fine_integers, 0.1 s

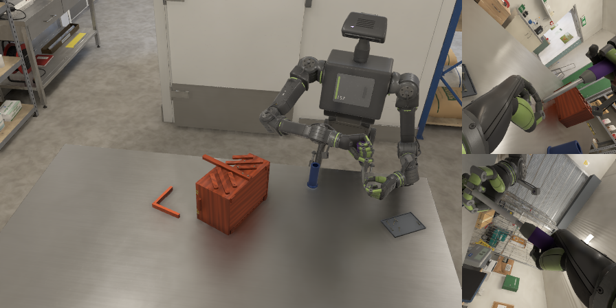R 549 134 1059, 73 68 -10, -67 73 13, 0, tips 35 63 103, 20 37 69, 5 35 69, -10 32 64, -21 38 54. L 481 123 885, 14 -99 -5, -99 -15 8, 0, tips 18 -40 105, 19 -53 107, 7 -45 63, -10 -43 56, -22 -42 51. Base. Camera 1996 96 2090, -76 -27 -60, -34 94 1
54891,13381,105878,-5239,16278,6668,0,3507,6325,10324,1983,3665,6915,512,3528,6881,-966,3211,6384,-2087,3794,5406,48136,12293,88533,13869,-11083,12303,0,1798,-3993,10531,1911,-5250,10690,681,-4506,6294,-1006,-4320,5576,-2178,-4189,5095,0,0,0

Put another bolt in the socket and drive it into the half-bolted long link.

54898,13381,105967,-5220,16247,6659,0,3400,6492,10134,2115,4465,5718,612,4328,5881,-1029,4274,5198,-2001,3794,5452,48098,12283,88376,13889,-11079,12279,0,2002,-4985,10015,2234,-4149,9797,680,-4514,6296,-1020,-4349,5563,-2139,-4188,5088,2,3,2
